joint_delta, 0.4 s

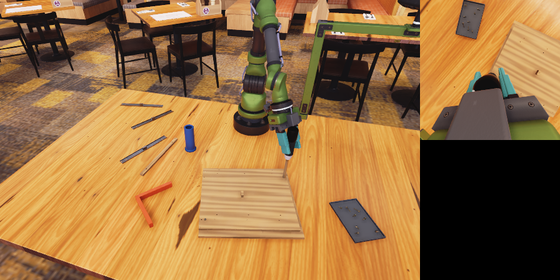R joints 0 -1 22 130 19 35 -62, 323 184 160, 28 36 -89, 79 -61 0, 39. Camera 1059 164 720, -75 -26 -60, -31 95 -2

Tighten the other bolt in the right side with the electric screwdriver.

R500502500502497498505490
